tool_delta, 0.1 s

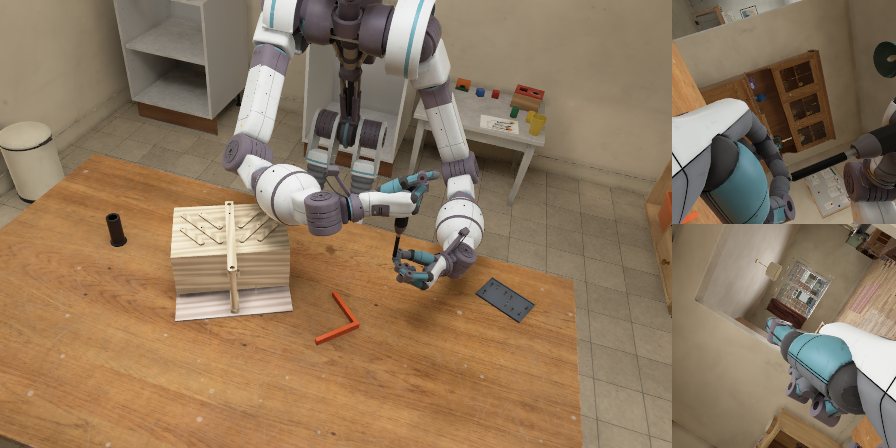R 263 708 1000, 65 -10 75, 75 -8 -66, 0, tips 85 117 98, 32 52 84, 7 45 70. L 219 924 940, -95 -31 4, 3 3 100, 0, tips 24 -50 133, 28 -65 135, 9 -56 82. Base. Camera 1150, 6 65 75, 100 -8 0

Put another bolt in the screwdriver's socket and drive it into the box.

R499500502500499500500t499500501i500501496m500504497 L501500500t501496498i500502500m500500500
